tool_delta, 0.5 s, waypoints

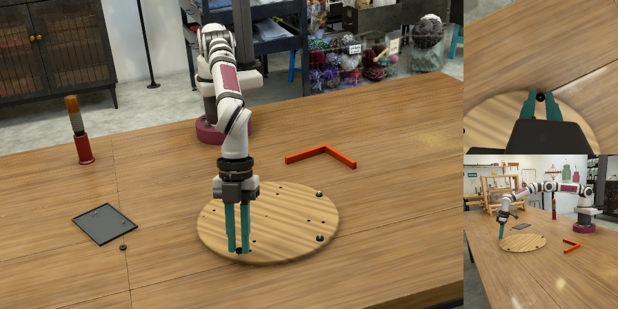R -47 592 792, -6 97 -25, -96 1 27, 15. Camera 634, -5 45 89, 99 10 0

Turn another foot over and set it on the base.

R495503505499499501498
